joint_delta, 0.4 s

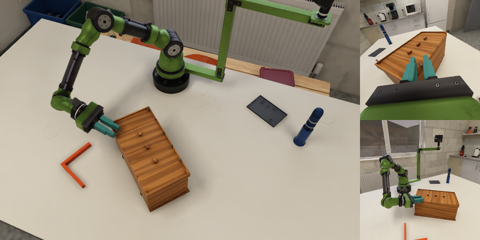R joints 48 49 25 89 18 106 13, 435 -35 167, 10 98 -19, 99 -10 0, 20. Camera 871 370 1014, -54 -20 -82, -36 93 1

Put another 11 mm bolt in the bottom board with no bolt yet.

R500498500500500502501500
